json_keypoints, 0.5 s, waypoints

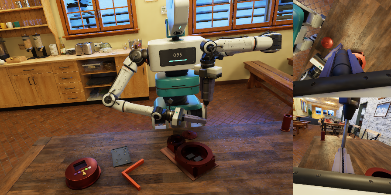R 328 110 148, 25 96 -13, 97 -25 0, 2. L 330 120 287, 0 0 -100, 77 64 0, 36. Base. Camera 1256 -121 718, -91 -7 -40, -3 99 -10
{"right": {"points": [297.8, -4.8, 163.8, 317.7, 113.0, 147.9, 338.6, 107.5, 147.9]}, "left": {"points": [330.1, 120.3, 407.3, 351.3, 137.8, 287.2, 308.4, 102.4, 287.4]}, "base": [0.0, 0.0, 0.000]}

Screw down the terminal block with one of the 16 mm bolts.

{"right": {"points": [298.0, -4.9, 163.6, 318.6, 112.7, 147.8, 338.0, 107.6, 147.8]}, "left": {"points": [330.1, 120.6, 405.2, 337.2, 127.6, 285.2, 323.8, 112.8, 285.2]}, "base": [-0.1, 0.0, 0.000]}
